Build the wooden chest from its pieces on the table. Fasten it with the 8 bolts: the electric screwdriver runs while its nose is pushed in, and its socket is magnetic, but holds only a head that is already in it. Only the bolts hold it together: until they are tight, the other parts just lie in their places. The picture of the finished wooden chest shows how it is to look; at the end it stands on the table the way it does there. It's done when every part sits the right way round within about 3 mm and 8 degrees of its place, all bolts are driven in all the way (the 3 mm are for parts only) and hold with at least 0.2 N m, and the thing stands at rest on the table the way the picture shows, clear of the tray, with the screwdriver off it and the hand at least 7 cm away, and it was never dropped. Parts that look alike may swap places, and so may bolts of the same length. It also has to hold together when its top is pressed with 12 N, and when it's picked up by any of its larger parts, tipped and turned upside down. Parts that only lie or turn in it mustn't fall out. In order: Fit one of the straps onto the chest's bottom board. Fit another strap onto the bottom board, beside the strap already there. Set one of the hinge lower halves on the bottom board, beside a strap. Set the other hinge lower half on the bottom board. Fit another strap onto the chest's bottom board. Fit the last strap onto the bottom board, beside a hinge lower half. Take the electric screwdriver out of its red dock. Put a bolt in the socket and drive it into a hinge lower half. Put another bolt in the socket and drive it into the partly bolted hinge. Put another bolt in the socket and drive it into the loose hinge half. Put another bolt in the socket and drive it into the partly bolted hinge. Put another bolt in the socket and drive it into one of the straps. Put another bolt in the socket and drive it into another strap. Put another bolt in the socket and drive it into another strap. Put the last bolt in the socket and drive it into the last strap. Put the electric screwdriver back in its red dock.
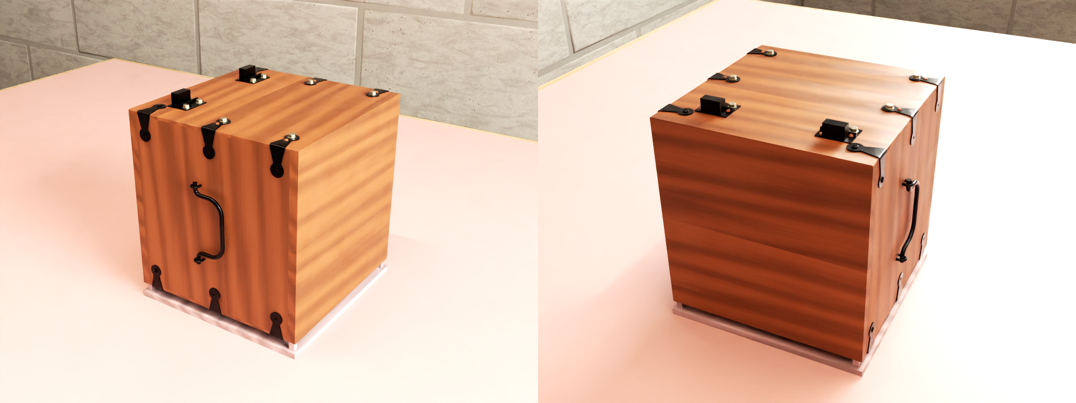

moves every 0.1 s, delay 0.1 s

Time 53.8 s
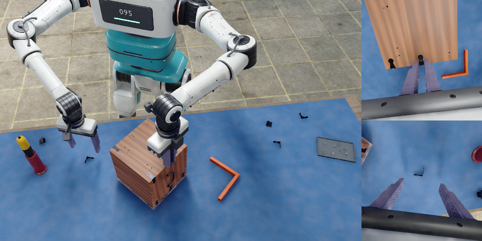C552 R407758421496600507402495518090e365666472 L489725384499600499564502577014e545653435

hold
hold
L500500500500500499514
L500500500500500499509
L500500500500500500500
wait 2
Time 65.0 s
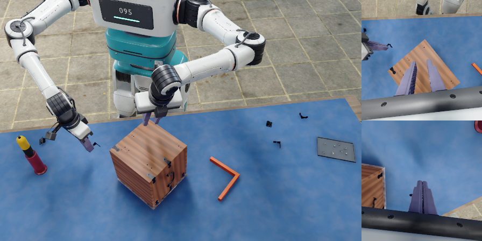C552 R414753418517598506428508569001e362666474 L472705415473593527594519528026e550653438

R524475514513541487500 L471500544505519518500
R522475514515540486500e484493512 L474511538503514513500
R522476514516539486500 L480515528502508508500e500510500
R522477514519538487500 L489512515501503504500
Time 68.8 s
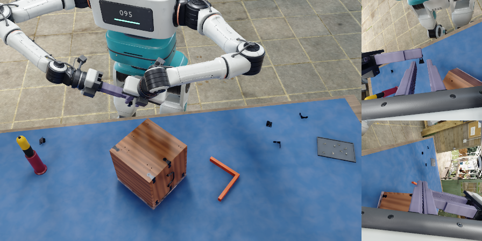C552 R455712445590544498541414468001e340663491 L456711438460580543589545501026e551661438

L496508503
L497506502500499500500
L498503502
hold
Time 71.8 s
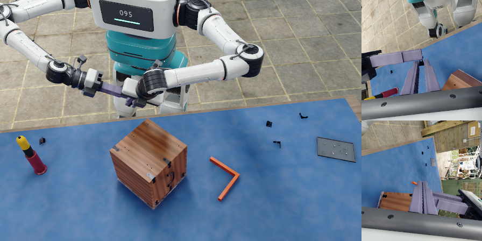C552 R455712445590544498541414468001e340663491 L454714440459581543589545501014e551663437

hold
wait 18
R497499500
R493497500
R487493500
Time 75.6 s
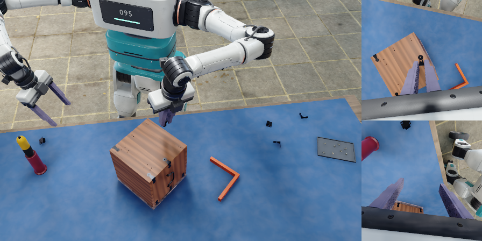C552 R383734442533595501526490596090e330657508 L488706410484598515584505553014e558650443

R460533497495468517500e504503492 L532513472492482490500
R465536497497471515500 L522520479494485493500e504502502
R472534498498477512500 L513523487495490495500
R485526500499488506500 L505517495
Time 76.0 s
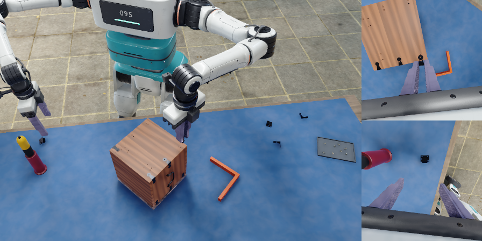C552 R365749441507600502478500598090e331659505 L501712398496600502567501574014e560651444

R495516501500497502500 L500510500499499499500
R500507500 L498505501
R501503500 L499503501
R500501500
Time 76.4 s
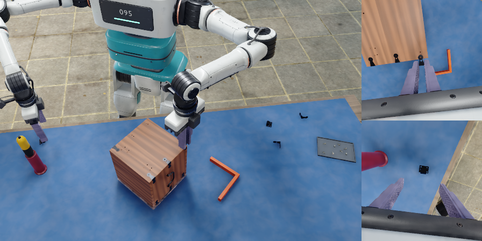C552 R362757441501600502468499595090e332662503 L502717397499600499564501577014e560652444

hold
hold
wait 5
L499502500
L499504500
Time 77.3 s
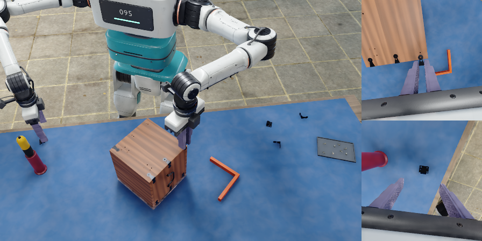C552 R362757441501600502468499595090e332662503 L502718397499600499564501576014e560652444

L500508501
L500511501
L500512501
L499511501
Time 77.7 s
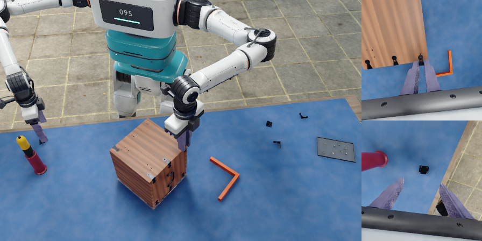C552 R362757441501600502468499595090e332662503 L501722397499600499564501576014e560654444

L499507501
L499504501
L499502500500499501500
L499501500
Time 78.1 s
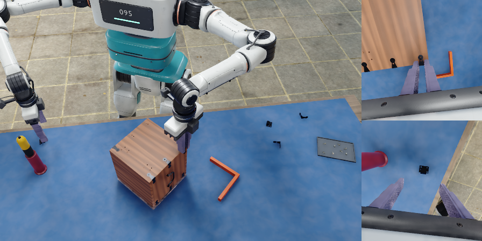C552 R362757441501600502468499595090e332662503 L501724397499600499564501577014e560655444

L499500500500500500500
hold
hold
hold
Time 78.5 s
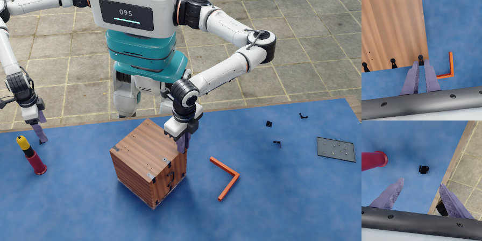C552 R362757441501600502468499595090e332662503 L501725397499600499564501577014e560655444

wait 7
L500501500
L500502500
hold
L500501500
hold
hold
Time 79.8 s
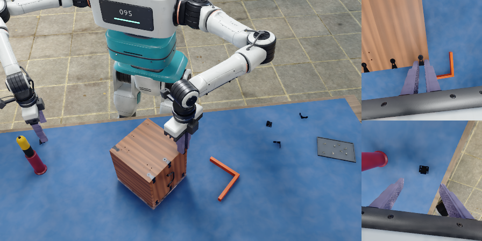C552 R362757441501600502468499595090e332662503 L501725397499600499564501577014e560655444

hold
hold
hold
hold
L500500500500500500515
L500500500500500500509
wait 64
R498501499500500500460 L500499500
R494504499500500500460 L500496500
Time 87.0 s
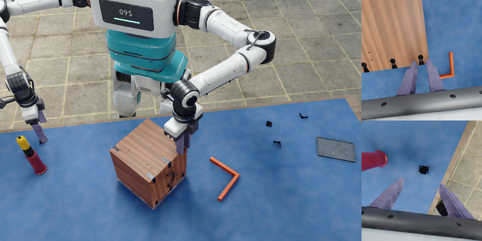C552 R362757441501600502468499595090e332662503 L501725397499600499564501577023e560655444

R487510497500500500460 L500490500
R479520496500500500460 L500483500
R480524496500500500477 L500481500
R489519497 L500482500
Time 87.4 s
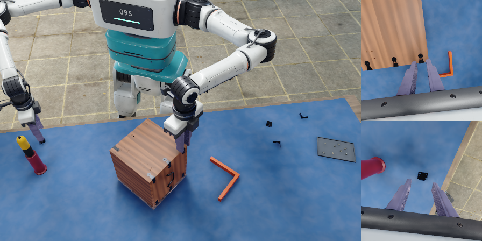C552 R356762440501600502468499595050e332664503 L501721397498600499564502577023e560654444

R498513498 L500486501
R500510499 L500491501
R500509500 L500495500
R500508500
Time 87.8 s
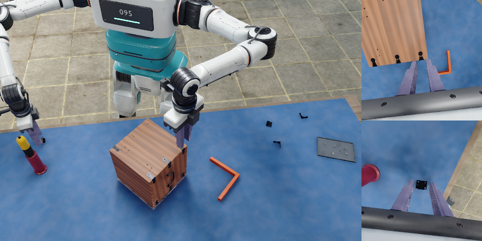C552 R353769439501600502468499595040e333668502 L501714398498600499564502577023e560652444

R500506499
R500503500
hold
R500501500
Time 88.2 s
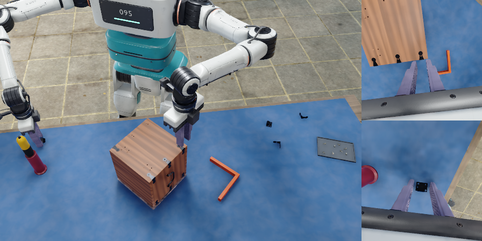C552 R353772439501600502468499595040e333669501 L501714398499600499564501577023e560652444

hold
hold
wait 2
R500500500500500500492
hold
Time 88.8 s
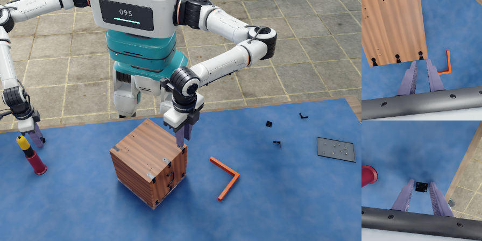C552 R353772439501600502468499595040e333670501 L501714398499600499564501577023e560652444

hold
R500500500500500500492
hold
R500500500500500500492
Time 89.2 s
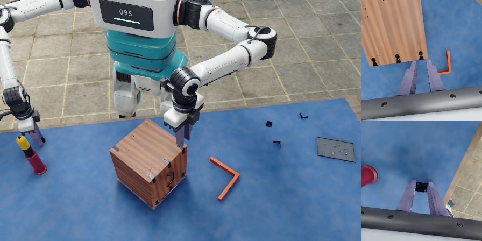C552 R353772439501600502468499595029e333670501 L501714398499600499564501577023e560652444

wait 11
R500499500 L499500501500500500503
R500496500 L494499503501498503500
R501492500 L487497507503495506500
R504482500499501498500 L478494515506492511500e503500503
R510472500499503495500 L468491521508489516500
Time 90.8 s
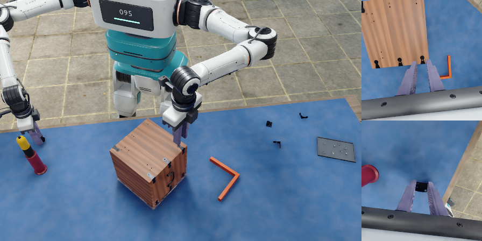C552 R354769439502600502468499595029e333669501 L497713400492600502560503580025e560652444

R521466501499506489500 L464489524510488518500
R533465501499509483500 L463489525512488518500
R539467501499511479500e492495516 L463490525513488517500
R543468500499512477500 L463490524513488516500
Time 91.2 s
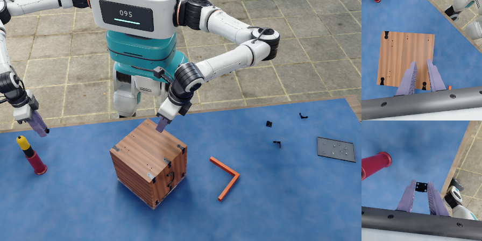C552 R364754439521598498479507598029e330665508 L480708410465593514543503590026e563654446

R544469501500513476500 L463490523513489516500
R545470502502512475500 L463492523514490516500
R545469501503511474500 L463492523515490515500
R545469500504511474500 L464493523515491515500
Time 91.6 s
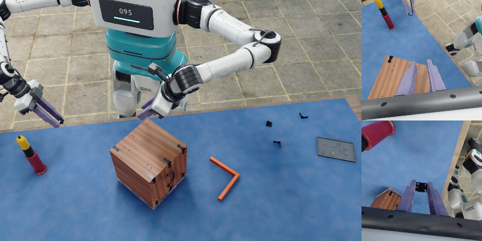C552 R384741440554584492501509600029e327666514 L464703420442578524528491596026e565657447

R546470500505511473500 L465494522514492514500
R547471499505510473500e499511504 L465495522514493513500
R545471500506509473500 L464497522513494511500e495510496
R544470502507507473500 L466499520511495510500
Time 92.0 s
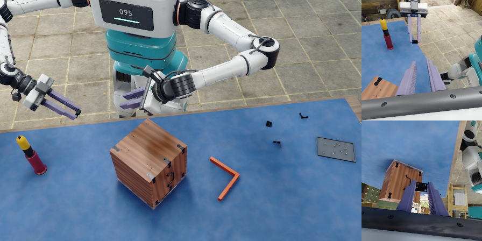C552 R404728440581557487519496598029e326670517 L448701430425558531519475595026e565663446

R544470503508506472500 L470502517507497507500
R542472502508505473500 L477506513504499504500
R534476501507504477500 L485506507
R527481501505502482500e505515496 L492504504
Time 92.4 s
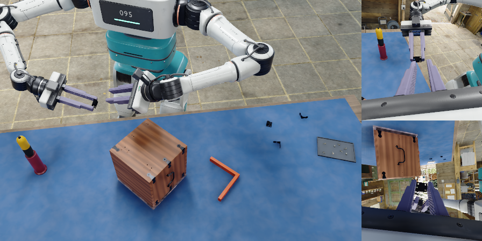C552 R422716441596523484522476595029e327679517 L436702436419548533518467593026e561666443

R518487501504501488500 L496502503500500500500
R511493501502501493500 L498502502
R505497500
R501499500500500499500
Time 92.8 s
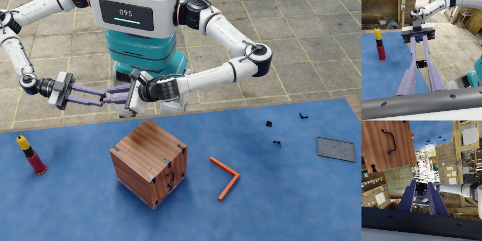C552 R429711441598508483519468593029e329684516 L434703437419548533518467593026e559666442

hold
hold
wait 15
L498500500
L497501500500500499500
